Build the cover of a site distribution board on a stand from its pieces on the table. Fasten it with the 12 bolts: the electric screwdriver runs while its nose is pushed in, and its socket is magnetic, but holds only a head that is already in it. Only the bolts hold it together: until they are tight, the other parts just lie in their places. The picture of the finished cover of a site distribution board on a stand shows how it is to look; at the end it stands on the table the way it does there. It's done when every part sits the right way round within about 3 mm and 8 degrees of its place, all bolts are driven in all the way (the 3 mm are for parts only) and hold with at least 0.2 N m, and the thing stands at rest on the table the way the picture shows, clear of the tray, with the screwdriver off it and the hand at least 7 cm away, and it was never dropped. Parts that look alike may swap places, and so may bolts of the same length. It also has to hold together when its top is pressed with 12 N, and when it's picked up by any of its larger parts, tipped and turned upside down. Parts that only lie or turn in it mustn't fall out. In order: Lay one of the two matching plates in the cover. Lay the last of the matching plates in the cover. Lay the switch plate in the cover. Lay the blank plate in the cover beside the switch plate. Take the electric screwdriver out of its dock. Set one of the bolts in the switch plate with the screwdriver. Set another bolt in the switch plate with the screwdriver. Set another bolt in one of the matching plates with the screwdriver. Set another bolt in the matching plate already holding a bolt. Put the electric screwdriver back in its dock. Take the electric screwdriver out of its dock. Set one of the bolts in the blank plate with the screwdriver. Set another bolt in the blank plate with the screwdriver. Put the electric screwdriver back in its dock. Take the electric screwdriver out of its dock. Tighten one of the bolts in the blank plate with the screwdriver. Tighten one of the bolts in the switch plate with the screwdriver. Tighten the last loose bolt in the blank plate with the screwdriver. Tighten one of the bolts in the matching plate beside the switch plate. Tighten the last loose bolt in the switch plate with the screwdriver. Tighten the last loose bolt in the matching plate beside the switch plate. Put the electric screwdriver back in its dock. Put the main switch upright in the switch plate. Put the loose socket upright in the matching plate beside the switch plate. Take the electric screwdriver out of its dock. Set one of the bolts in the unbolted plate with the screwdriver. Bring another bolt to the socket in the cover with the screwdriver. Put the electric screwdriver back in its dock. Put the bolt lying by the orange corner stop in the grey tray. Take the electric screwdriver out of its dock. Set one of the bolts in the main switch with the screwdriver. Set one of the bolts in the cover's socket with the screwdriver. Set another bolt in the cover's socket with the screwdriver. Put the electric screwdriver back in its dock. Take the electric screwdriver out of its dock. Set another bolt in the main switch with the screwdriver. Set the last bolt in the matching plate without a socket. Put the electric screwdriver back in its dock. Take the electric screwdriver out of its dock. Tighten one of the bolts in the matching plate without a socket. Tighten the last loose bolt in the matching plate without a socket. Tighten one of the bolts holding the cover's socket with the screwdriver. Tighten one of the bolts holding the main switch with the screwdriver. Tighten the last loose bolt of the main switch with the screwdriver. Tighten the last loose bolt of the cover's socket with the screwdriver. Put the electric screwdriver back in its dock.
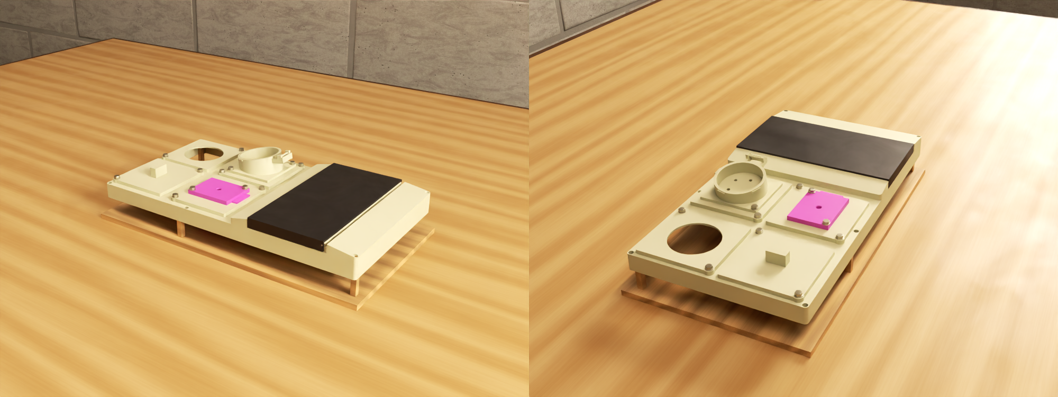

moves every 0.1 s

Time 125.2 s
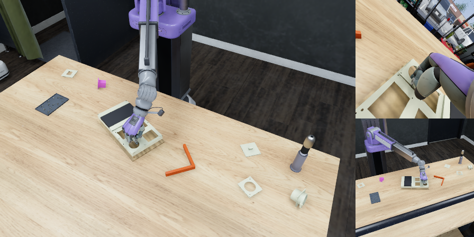C545 R454743455500600500440501420000t521544580i518550619m506536585r492532578l481532571e467688504

R502498503
R502498503
R502498503
R502499503
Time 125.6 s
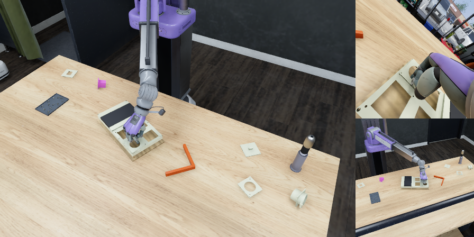C545 R455743456500600500440501420000t521544580i518550619m506536585r492532578l481532571e468688505

R502499503
R502499502
hold
R499499501
